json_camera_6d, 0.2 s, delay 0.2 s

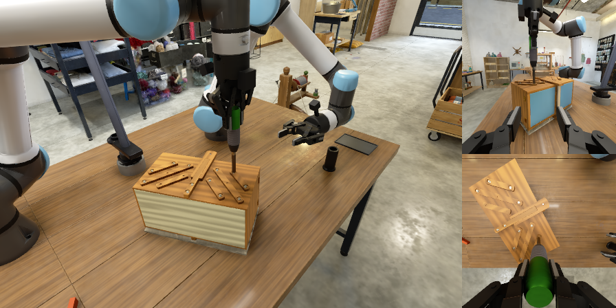R 5 -85 613, 3 82 56, 70 -42 58, 31. L 187 -54 826, -81 34 -48, -59 -45 68, 55. Camera 619, -3 -82 -57
{"right": {"position": [0.005, -0.085, 0.613], "rotation": [-0.717, -0.375, 0.587, 0.696, -0.423, 0.580], "gripper": 0.031}, "left": {"position": [0.187, -0.054, 0.826], "rotation": [-0.020, -0.826, -0.563, -0.588, -0.446, 0.675], "gripper": 0.055}}

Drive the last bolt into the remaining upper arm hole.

{"right": {"position": [0.005, -0.083, 0.614], "rotation": [-0.717, -0.374, 0.588, 0.696, -0.424, 0.580], "gripper": 0.021}, "left": {"position": [0.187, -0.054, 0.826], "rotation": [-0.020, -0.826, -0.563, -0.588, -0.445, 0.675], "gripper": 0.056}}
